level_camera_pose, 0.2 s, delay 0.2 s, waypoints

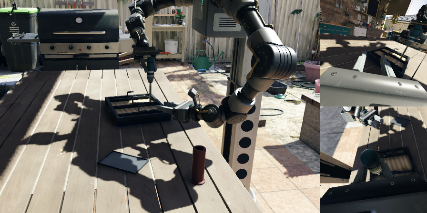R -40 333 1434, 31 64 -71, -92 0 -40, 36. L 20 412 1139, -85 2 53, 53 -1 85, 40. Base. Camera 543, 1 34 94, 100 -2 0
R490583608531564429408500460036 L505603535415502553553499585040 B500500500

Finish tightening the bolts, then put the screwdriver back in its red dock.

R490581608531564430408500460026 L505603535415502553553500585041 B500500499
